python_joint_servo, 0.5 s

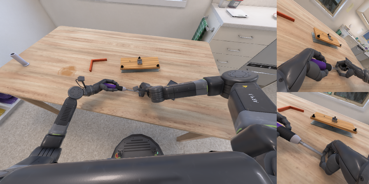R joints 77 35 -107 116 19 -62 118, 448 -33 -1, 5 37 -93, 100 -9 1, 0, tips 18 42 106, 20 50 108, 6 45 63, -10 43 56, -22 42 51. L joints 13 30 -11 102 83 -55 32, 462 116 62, -14 -93 -33, -98 9 18, 23, tips 16 -26 124, 24 -64 125, 6 -64 125, -10 -43 56, -22 -42 51. Torso joints 244. Base. Head -3 53. Camera 107 -4 558, 53 -4 -85, -6 -100 1
right.servo_j([1.349, 0.608, -1.870, 2.018, 0.329, -1.075, 2.056])
right.gripper.move(0.000)
right.move_thumb(0.018, 0.042, 0.106)
right.move_index(0.020, 0.050, 0.108)
right.move_middle(0.006, 0.045, 0.063)
right.move_ring(-0.010, 0.043, 0.056)
right.move_little(-0.022, 0.042, 0.051)
left.servo_j([0.230, 0.525, -0.192, 1.780, 1.454, -0.954, 0.558])
left.gripper.move(0.023)
left.move_thumb(0.016, -0.026, 0.124)
left.move_index(0.024, -0.064, 0.125)
left.move_middle(0.006, -0.064, 0.125)
left.move_ring(-0.010, -0.043, 0.056)
left.move_little(-0.022, -0.042, 0.051)
torso.move(0.244)
base.move(0.000, 0.000, 0.000)
head.move(-0.059, 0.922)

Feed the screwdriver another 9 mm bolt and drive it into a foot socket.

right.servo_j([1.350, 0.609, -1.870, 2.020, 0.329, -1.076, 2.056])
right.move_thumb(0.019, 0.052, 0.099)
right.move_index(0.021, 0.040, 0.100)
right.move_middle(0.007, 0.045, 0.063)
right.move_ring(-0.010, 0.044, 0.056)
left.servo_j([0.231, 0.528, -0.194, 1.785, 1.444, -0.954, 0.565])
left.gripper.move(0.008)
left.move_thumb(0.016, -0.050, 0.116)
left.move_index(0.022, -0.053, 0.122)
left.move_middle(0.006, -0.055, 0.122)
